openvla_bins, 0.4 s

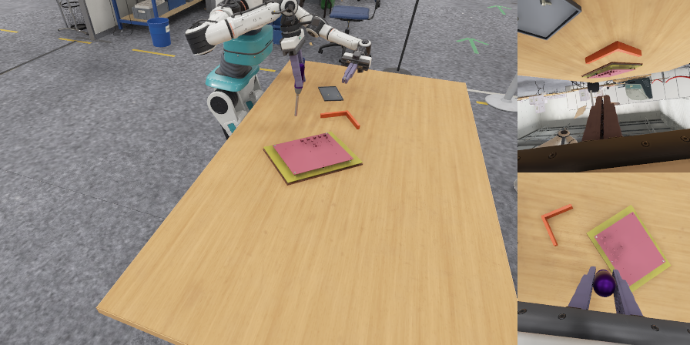R 154 -336 1222, 24 80 56, -34 61 -72, 32. L 392 -420 1503, -48 74 -47, 87 32 -38, 2. Base. Camera 783, 0 -76 -64

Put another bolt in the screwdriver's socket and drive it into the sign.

175 82 155 128 128 128 0 128 128 128 128 128 128 7 128 128 128
